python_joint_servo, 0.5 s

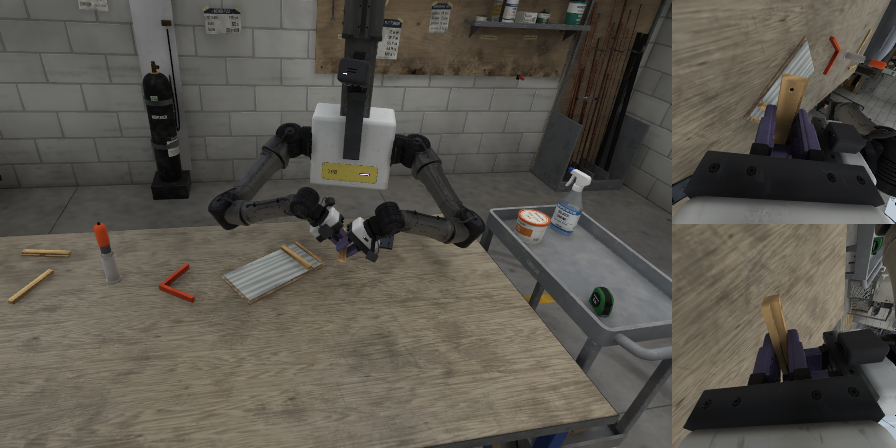R joints 62 30 -57 113 86 -72 72, 469 0 200, 1 71 -70, 0 70 71, 13. L joints 67 29 -60 103 91 -70 -115, 516 4 203, 0 -71 -71, 0 -71 71, 21. Torso joints 241. Base. Camera 1576 2 969, -84 -2 -54, -7 100 6
right.servo_j([1.074, 0.521, -0.987, 1.967, 1.502, -1.255, 1.263])
right.gripper.move(0.013)
left.servo_j([1.163, 0.507, -1.054, 1.791, 1.595, -1.217, -2.009])
left.gripper.move(0.021)
torso.move(0.241)
base.move(0.000, 0.000, 0.000)

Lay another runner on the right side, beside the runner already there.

right.gripper.move(0.028)
left.gripper.move(0.000)
